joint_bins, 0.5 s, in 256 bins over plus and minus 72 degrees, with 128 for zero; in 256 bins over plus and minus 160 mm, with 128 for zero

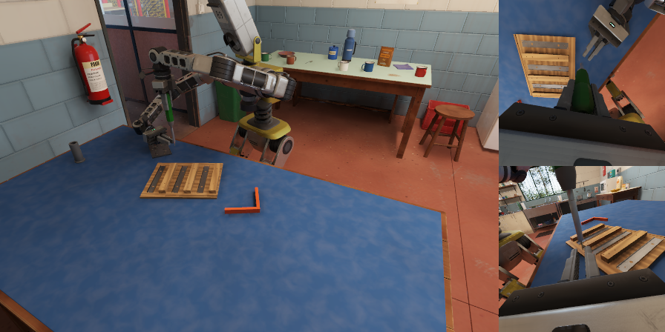R joints 46 52 -68 76 -24 78 -110, 413 -157 95, -20 97 -10, 98 20 3, 12. L joints 114 -10 -93 65 -66 93 19, 406 -122 281, 0 0 -100, -83 -56 -1, 28. Torso joints 359. Base. Camera 977 959 734, -59 -60 -55, -71 70 -1

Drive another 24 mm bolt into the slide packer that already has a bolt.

149 131 120 129 84 140 118 28 128 152 128 163 127 123 138 0 128 128 128 128
